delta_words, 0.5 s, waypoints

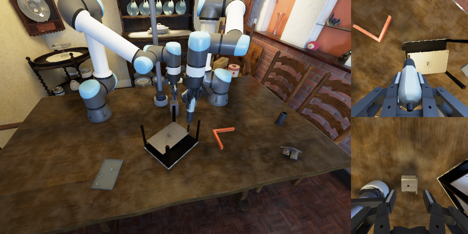R -11 532 821, 0 100 0, 15 0 -99, 58. L 74 436 600, -4 100 -1, -75 -4 -66, 32. Camera 1446, 0 66 76, 100 0 0

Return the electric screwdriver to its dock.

L up 2 away 1 tipaway 0 close 10
